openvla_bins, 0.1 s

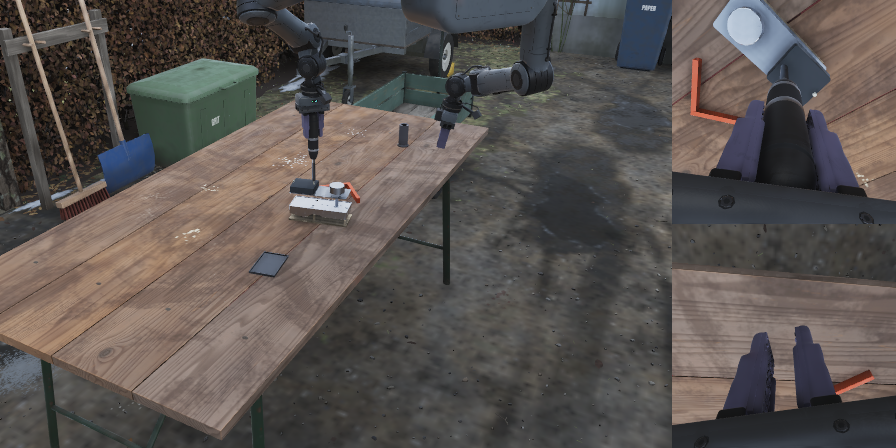R 363 -279 2151, -18 85 50, -19 47 -86, 20. L -71 -281 1922, 0 87 49, -95 15 -28, 33. Base. Camera 975, 0 -88 -48

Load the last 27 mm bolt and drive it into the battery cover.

128 128 128 128 128 128 54 128 129 128 128 128 128 1 128 128 128
